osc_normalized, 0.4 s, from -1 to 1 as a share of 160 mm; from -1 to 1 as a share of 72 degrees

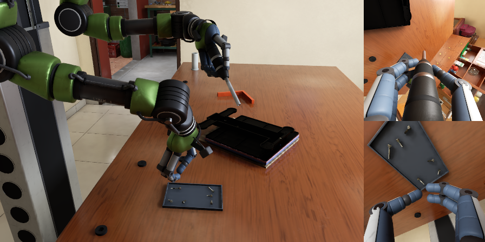R 370 -98 53, -18 0 -98, -45 -89 9, 7, tips 0 -12 129, 12 11 130, -12 11 130. L 461 106 280, 46 -59 -67, 56 -40 73, 20, tips 0 19 145, 12 -19 146, -12 -16 145. Base. Camera 518 -727 511, -18 89 -42, 98 20 -2

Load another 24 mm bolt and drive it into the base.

[-0.024, 0.023, -0.132, 0.004, 0.013, -0.058, 0.89, 0.000, 0.000, 0.000, 0.000, 0.000, 0.000, 0.000, 0.000, 0.000, 0.000, 0.000, 0.000, 0.000, 0.000, 0.000, 0.92, 0.000, 0.000, 0.000, 0.000, 0.000, 0.000, 0.000, 0.000, 0.000, 0.000, 0.000, 0.000]
